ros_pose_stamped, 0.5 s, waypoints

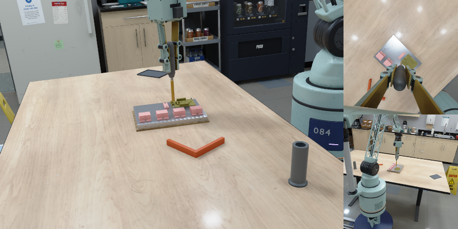R 288 -541 200, 1 0 -100, -95 32 -1, 31. Base. Camera 1488 57 550, -83 -42 -38, -43 90 -6
pose: {position: {x: 0.2878, y: -0.5412, z: 0.2002}, orientation: {x: -0.584, y: 0.812, z: -0.004, w: 0.006}}
gripper: {position: 0.0306}
base: {forward: 0.0000, left: 0.0000, turn_left: 0.000}

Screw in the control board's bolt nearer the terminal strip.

pose: {position: {x: 0.2896, y: -0.5383, z: 0.2039}, orientation: {x: -0.577, y: 0.817, z: -0.004, w: 0.006}}
gripper: {position: 0.0005}
base: {forward: -0.0002, left: -0.0001, turn_left: 0.000}
